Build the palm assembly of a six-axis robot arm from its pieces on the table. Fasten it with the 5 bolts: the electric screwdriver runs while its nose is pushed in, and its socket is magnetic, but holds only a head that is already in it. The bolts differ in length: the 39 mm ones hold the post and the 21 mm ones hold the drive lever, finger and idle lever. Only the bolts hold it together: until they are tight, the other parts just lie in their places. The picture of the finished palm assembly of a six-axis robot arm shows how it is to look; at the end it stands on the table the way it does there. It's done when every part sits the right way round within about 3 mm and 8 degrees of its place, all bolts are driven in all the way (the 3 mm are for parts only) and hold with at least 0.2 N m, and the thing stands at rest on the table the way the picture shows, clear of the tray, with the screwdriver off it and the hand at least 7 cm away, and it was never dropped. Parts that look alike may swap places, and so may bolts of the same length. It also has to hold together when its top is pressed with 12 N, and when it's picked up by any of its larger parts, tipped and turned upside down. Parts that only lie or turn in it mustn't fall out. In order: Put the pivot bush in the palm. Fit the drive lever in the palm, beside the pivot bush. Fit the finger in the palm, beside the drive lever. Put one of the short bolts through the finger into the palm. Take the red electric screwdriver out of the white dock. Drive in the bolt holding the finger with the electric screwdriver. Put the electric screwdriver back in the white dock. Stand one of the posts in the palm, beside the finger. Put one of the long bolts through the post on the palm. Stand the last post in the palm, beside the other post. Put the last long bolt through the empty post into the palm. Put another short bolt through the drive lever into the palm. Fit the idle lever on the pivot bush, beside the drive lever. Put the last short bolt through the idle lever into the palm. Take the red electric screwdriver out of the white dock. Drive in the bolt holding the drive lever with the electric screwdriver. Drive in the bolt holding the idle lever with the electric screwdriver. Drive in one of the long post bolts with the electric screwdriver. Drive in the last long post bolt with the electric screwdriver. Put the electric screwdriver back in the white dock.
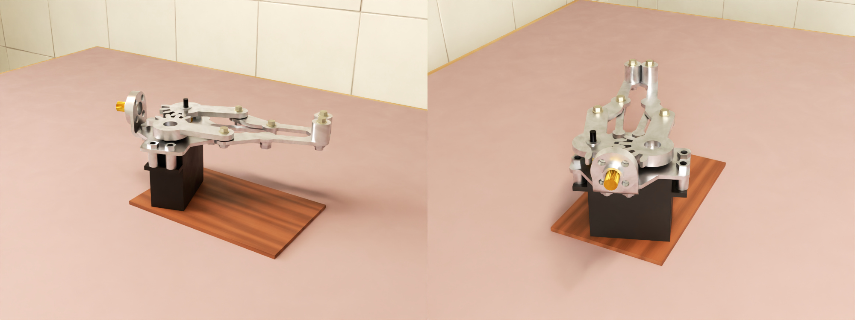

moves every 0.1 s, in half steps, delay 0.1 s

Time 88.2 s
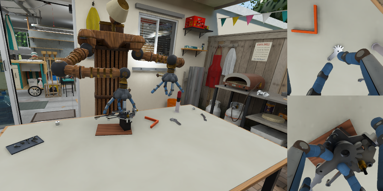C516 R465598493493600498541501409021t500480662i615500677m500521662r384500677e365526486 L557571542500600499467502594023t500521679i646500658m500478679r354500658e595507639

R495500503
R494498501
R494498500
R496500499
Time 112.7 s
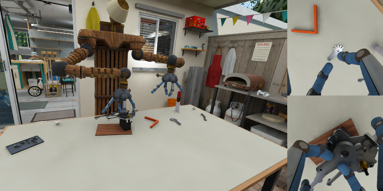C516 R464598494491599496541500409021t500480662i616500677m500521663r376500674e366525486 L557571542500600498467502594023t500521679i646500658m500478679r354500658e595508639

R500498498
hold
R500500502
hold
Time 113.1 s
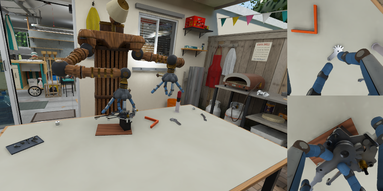C516 R465598493491599496541500409021t500480662i616499677m500521663r376500674e366525486 L557571542500600498467502594023t500521679i646500658m500478679r354500658e595508639

R497498503
hold
R497500503
R496500501
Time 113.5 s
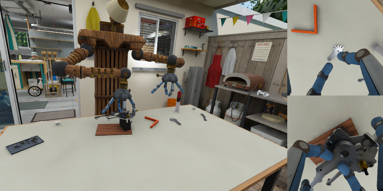C516 R465598493491599496541500409021t500480662i616500677m500521663r376500674e366525486 L557571542500600499467502594023t500521679i646500658m500478679r354500658e595508639

hold
hold
R498500500t500508494m500488492r497500498
Rt500499500m500499500r499500500
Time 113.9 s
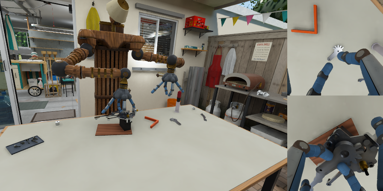C516 R464598493491599496541500409021t500480662i616500677m500521663r376500674e366526486 L557571542500600498467502594023t500521679i646500658m500478679r354500658e595508639

Rm500501500
Rt500498500m500502500
Rt500497500m500503500r500500501
Rt500497500i502500499m500504500
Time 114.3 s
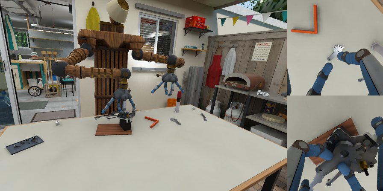C516 R465598493491599496541500409024t500478663i616500677m500522663r376500674e366526486 L557571542500600499467502594023t500521679i646500658m500478679r354500658e595508639

Rt500495500i515500492m500506500r490500493
Ri517500491r486500490
Rt500497500i517500490r489500492
Ri515500489r485500488
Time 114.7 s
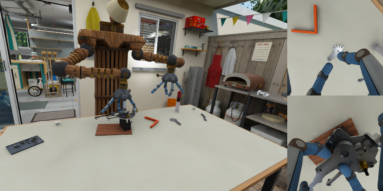C516 R465598493491599496541500409034t500473663i630500670m500527663r369500670e366526486 L557571542500600498467502594023t500521679i646500658m500478679r354500658e595508639

Ri512500491
Ri509500493
Ri505500496r492500493
Rr493500494
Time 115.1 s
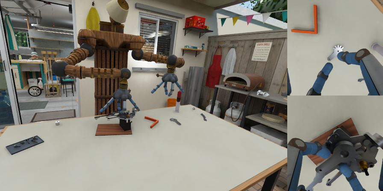C516 R465598493491599496541500409036t500472662i645500659m500528663r361500664e366526486 L557571542500600498467502594023t500521679i646500658m500478679r354500658e595508639

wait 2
Rr497500497
hold
Rr497500497
hold
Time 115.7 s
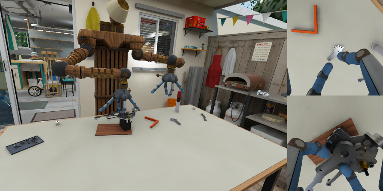C516 R465598493491599496541500409036t500472662i646500658m500528663r356500660e366526486 L557571542500600498467502594023t500521679i646500658m500478679r354500658e595508639

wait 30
Lt500501500
Lt500511504m500489504
Lt500538509m500462508
Lt500567506m500440507
Lt500562499m500427496
Lt500546493m500446492
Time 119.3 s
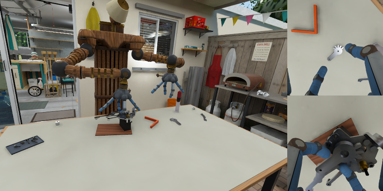C516 R465598493491599496541500409036t500472662i646500658m500528663r356500660e366526486 L557571542500600498467502594097t500561688i646500658m500445687r354500658e595508639

Lt500526492
hold
hold
hold
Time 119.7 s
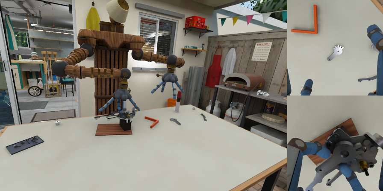C516 R465598493491599496541500409036t500472662i646500658m500528663r356500660e366526486 L557571542500600498467502594196t500609679i646500658m500392680r354500658e595508639

hold
Lt500499500
hold
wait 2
R498490500 L499490502t500494500m500504499
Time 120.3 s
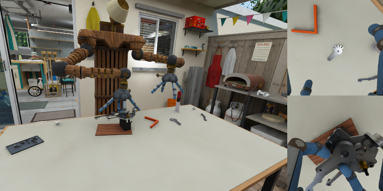C516 R465598493491599496541500409036t500472662i646500658m500528663r356500660e366526486 L557571542500600498467502594196t500610679i646500658m500391679r354500658e595508639

R498474500 L500474502t500489500m500510499e502480493
R499462502 L514470505500496500500t500488500m500511499
R497460503e505476495 L540484512500488500500t500491500m500511500
R498468500 L565504519500480500500t500494500m500512500
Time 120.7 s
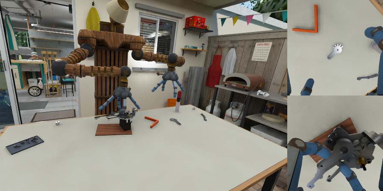C516 R465594493491600496541500409036t500472662i646500658m500528663r356500660e366524485 L559567542500600499465502594179t500599679i646500658m500401679r354500658e595504640

L576526522500472500500t500495500m500512500
R499498502 L580538521500468500500t500495500m500512500
L580540521500464500500t500493500m500512500e494520533
L580540523500462498500t500492500m500512500
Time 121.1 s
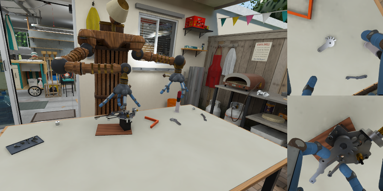C516 R465590493491599496541500409036t500472662i646500658m500528663r356500660e366521484 L575572546500600499447501585156t500591679i646500658m500415679r354500658e594508649

R496498501 L582540523500460498500t500492500m500512500
L580542523500458498500t500492500m500512500
L580542521501456498500t500492500m500512500e493522512
L580542521501454498500t500492500m500512500
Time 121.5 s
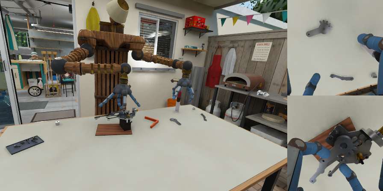C516 R465590493491599496541500409036t500472662i646500658m500528663r356500660e366522484 L592580550500600499427500568135t500582679i646500658m500428679r354500658e592513656

L582542523499454496500t500492500m500512500
L580544523500454498500t500491500m500512500e495524503
L582542523500454498500t500489500m500512500
L580542521499456496500t500488500m500512498
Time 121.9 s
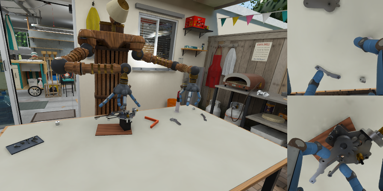C516 R465590493491599496541500409036t500472662i646500658m500528663r356500660e366521484 L613591556500600500406500534107t500570679i646500658m500444679r354500658e590518658

L580542521499458496500t500488500m500512493e497520488
L582542521500458498500t500488500m500511490
L582542521500460498500t500488500m500511487
L582542521499464496500t500488495m500511491e501518471
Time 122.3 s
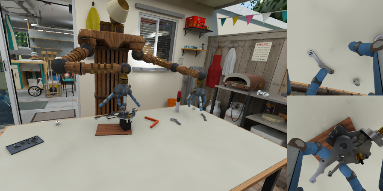C516 R465590493491599496541500409036t500472662i646500658m500528663r356500660e366521484 L629600560500600500400500505079t500557679i646500658m500458674r354500658e589523656

L582542521499466496500t500488490m500504495
L575542518499470496500t500489488m500503498
L562542515501476498500t500488489m500503499
L544538510500484498500t500492497m500503499e503510464
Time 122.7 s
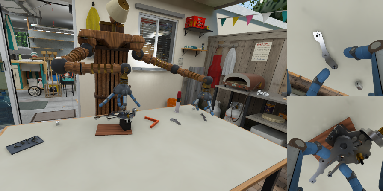C516 R465590493491599496541500409036t500472662i646500658m500528663r356500660e366521484 L650612566500600500403500475051t500538669i646500658m500468663r354500658e589527650

L522532505499494496500t500501503i498500502m500506497r502500502
L507520502t500501502i493500506m500508496r507500506
L498508500t500499498i492500507m500508496r508500507
Lt500496496i492500507r508500507
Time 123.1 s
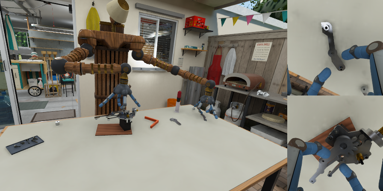C516 R465590493491599496541500409036t500472662i646500658m500528663r356500660e366521484 L657619567500600500405500468040t500534668i644500660m500474661r356500660e589529646

Lt500497496i492500506m500502499r508500506
Lt500497498i505500496m500493504r495500496
Li508500493r492500493
Lt500499500i509500493r491500493
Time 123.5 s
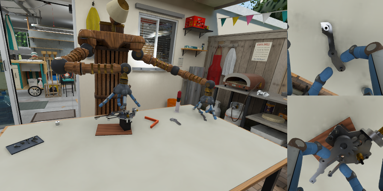C516 R465590493491599496541500409036t500472662i646500658m500528663r356500660e366521484 L657620567501600500405501468033t500530663i636500666m500478659r364500666e589530646

Li506500495r494500495
hold
hold
hold
hold
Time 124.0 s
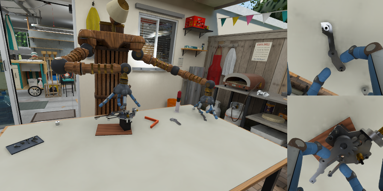C516 R465590493491599496541500409036t500472662i646500658m500528663r356500660e366521484 L657620567501600500405501468037t500529663i645500658m500472662r355500658e589530646

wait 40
L500504498
L500518494
L500526492
L500526492
L499522496
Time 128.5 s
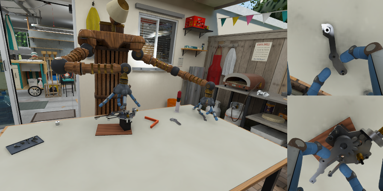C516 R465590493491599496541500409036t500472662i646500658m500528663r356500660e366521484 L657624566501600500405501468037t500529663i645500658m500472662r355500658e589531643

L500518498
L500516500
L498512499
L496508499
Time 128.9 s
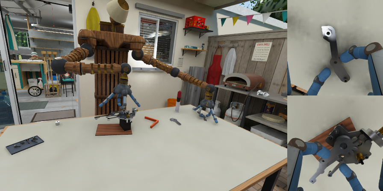C516 R465590493491599496541500409036t500472662i646500658m500528663r356500660e366521484 L658628565501600500405501468037t500529663i645500658m500472662r355500658e588534640

L496504501
L497502503
Lt500497500m500502500
Lt500495500m500504500
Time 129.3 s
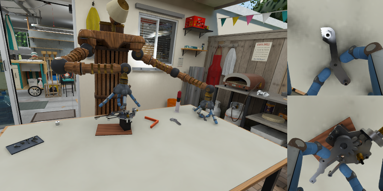C516 R465590493491599496541500409036t500472662i646500658m500528663r356500660e366521484 L657630564501600500405501468037t500528663i645500658m500472662r355500658e588535640

hold
Lt500496501m500504501
Lt500496501m500504501
Lt500501501m500504501
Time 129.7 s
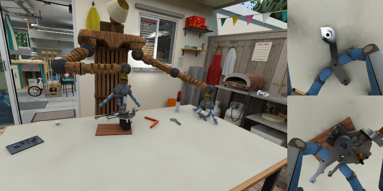C516 R465590493491599496541500409036t500472662i646500658m500528663r356500660e366521484 L657630565501600500405501468027t500522662i645500658m500476662r355500658e588535640

Lm500505500
Lt500498499m500502499
L496502501t500495498i498500502m500503497r502500502
Li496500503r504500503
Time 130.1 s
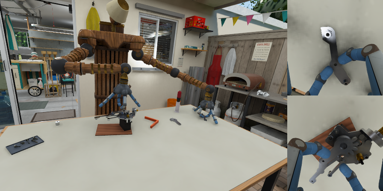C516 R465590493491599496541500409036t500472662i646500658m500528663r356500660e366521484 L658630565501600500405501468023t500522662i645500658m500479662r355500658e588535640

Li495500504r505500504
Li496500503r504500503
L498498500i494500505r506500505
L498492500i494500505r507500505
L496486501i495500504r505500504
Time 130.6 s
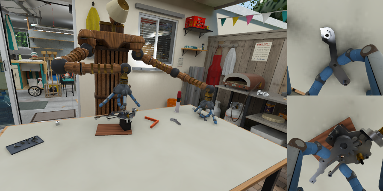C516 R465590493491599496541500409036t500472662i646500658m500528663r356500660e366521484 L657630565501600500405501468022t500520662i640500663m500479662r360500663e588535640

L497480503t500498499i498500501
L497476503m500505498r504500502e505486497
L498476500t500497498i498500501m500506497r503500502
L498480500t500496498i494500504r505500503
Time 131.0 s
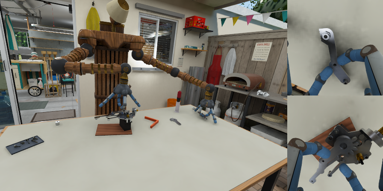C516 R465590493491599496541500409036t500472662i646500658m500528663r356500660e366521484 L657627565501600500405501468022t500520662i635500666m500479662r366500667e588533641

L498486500t500495497i492500505m500507495r507500504
Li492500505m500508495r507500504
Lt500495496i493500504m500509494r507500504
L499496502t500494497i493500504m500510494r507500504
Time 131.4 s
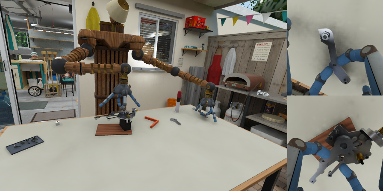C516 R465590493491599496541500409036t500472662i646500658m500528663r356500660e366521484 L657624565501600500405501468021t500519662i628500671m500479662r373500671e589532642

Lt500494496i493500504m500511493r507500504
Li494500503r506500503
Li495500502r505500502
hold
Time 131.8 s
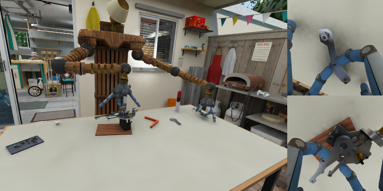C516 R465590493491599496541500409036t500472662i646500658m500528663r356500660e366521484 L658624565501600500405501468021t500519662i620500675m500479663r381500676e589532642

Li498500501
hold
Li499500501
Lt500495497m500512492
hold
Li499500500
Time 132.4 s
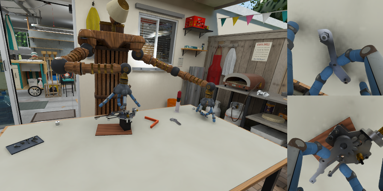C516 R465590493491599496541500409036t500472662i646500658m500528663r356500660e366521484 L658624565501600500405501468021t500519662i616500677m500479663r384500677e589532642

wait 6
Lm501512492
hold
hold
hold
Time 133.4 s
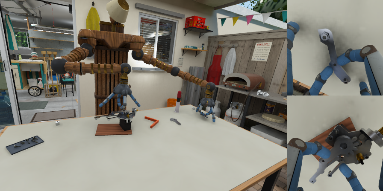C516 R465590493491599496541500409036t500472662i646500658m500528663r356500660e366521484 L658624565501600500405501468021t500519662i615500677m500479663r384500677e589532642

hold
Lm500512491
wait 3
Lt500495497
hold
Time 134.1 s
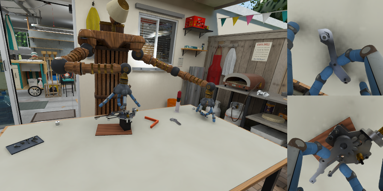C516 R465590493491599496541500409036t500472662i646500658m500528663r356500660e366521484 L658624565501600500405501468021t500519662i615500677m500479663r384500677e589532642

hold
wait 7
Lm501512491
Rt500491507m500508507
Rt500473515m500531517
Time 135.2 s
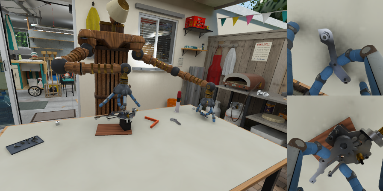C516 R465590493491599496541500409036t500472662i646500658m500528663r356500660e366521484 L658624565501600500405501468021t500519662i615500677m500479663r384500677e589532642

Rt500440518m500554518
Rt500437510m500564509 Lt500495497
Rt500451500m500546500
Rt500474496m500530496
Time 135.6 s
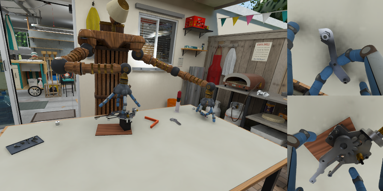C516 R465590493491599496541500409144t500416683i646500658m500580683r356500660e366521484 L658624565501600500405501468021t500519662i615500677m501479663r384500677e589532642

hold
hold
hold
hold
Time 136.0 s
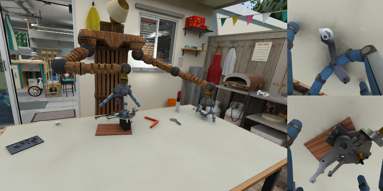C516 R465590493491599496541500409195t500390679i646500658m500609679r356500660e366521484 L658624565501600500405501468021t500519662i615500677m501479663r384500677e589532642

hold
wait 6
Lm500513490
hold
hold
